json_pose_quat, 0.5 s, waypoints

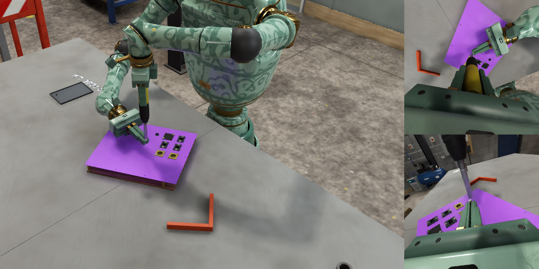R 493 57 84, 0 98 -20, 100 0 0, 2. L 496 71 258, -1 1 -100, -68 -73 0, 30. Base. Camera 1139 922 972, -57 -53 -63, -71 71 4
{"right": {"position": [0.493, 0.057, 0.084], "rotation": [0.448, -0.548, -0.548, -0.447], "gripper": 0.002}, "left": {"position": [0.496, 0.071, 0.258], "rotation": [0.003, -0.930, 0.367, 0.005], "gripper": 0.030}, "base": [0.000, 0.000, 0.000]}

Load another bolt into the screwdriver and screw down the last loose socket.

{"right": {"position": [0.492, 0.057, 0.084], "gripper": 0.000}, "left": {"position": [0.492, 0.067, 0.252], "gripper": 0.020}}
